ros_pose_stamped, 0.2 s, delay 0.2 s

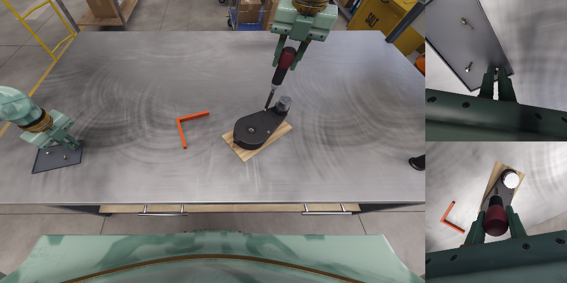R 551 -185 1019, 0 0 -100, -34 -94 0, 34. L 441 486 780, 0 -1 -100, 90 -43 1, 9. Base. Head 0 60. Camera 163 0 1285, 50 0 -87, 0 -100 0
right_pose: {position: {x: 0.5509, y: -0.1853, z: 1.0191}, orientation: {x: 0.985, y: -0.172, z: 0.002, w: 0.002}}
right_gripper: {position: 0.0342}
left_pose: {position: {x: 0.4413, y: 0.4864, z: 0.7802}, orientation: {x: 0.846, y: 0.533, z: -0.002, w: 0.005}}
left_gripper: {position: 0.0087}
base: {forward: 0.0000, left: 0.0000, turn_left: 0.000}
head: {pan: 0.000, tilt: 1.046}

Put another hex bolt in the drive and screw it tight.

right_pose: {position: {x: 0.5508, y: -0.1854, z: 1.0198}, orientation: {x: 0.985, y: -0.172, z: 0.002, w: 0.002}}
right_gripper: {position: 0.0247}
left_pose: {position: {x: 0.4414, y: 0.4955, z: 0.7804}, orientation: {x: 0.846, y: 0.533, z: -0.001, w: 0.005}}
left_gripper: {position: 0.0078}
base: {forward: 0.0000, left: 0.0001, turn_left: 0.000}
head: {pan: -0.003, tilt: 1.044}
